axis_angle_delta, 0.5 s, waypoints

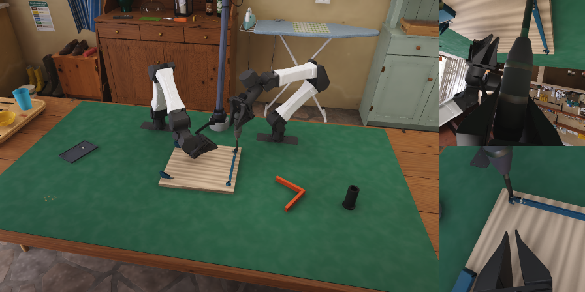R 264 31 63, -37 59 -72, 85 52 -1, 12. L 236 111 160, 75 -46 -48, 53 85 0, 35. Camera 1441 267 916, -80 -15 -58, -18 98 0

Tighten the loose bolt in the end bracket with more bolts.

right position: -4.4 -0.8 -0.5; rotation: -0.30 -0.34 0.89 25.8; gripper: 1.2
left position: 0.3 0.2 -0.4; rotation: 0.51 0.03 0.86 2.1; gripper: 2.5
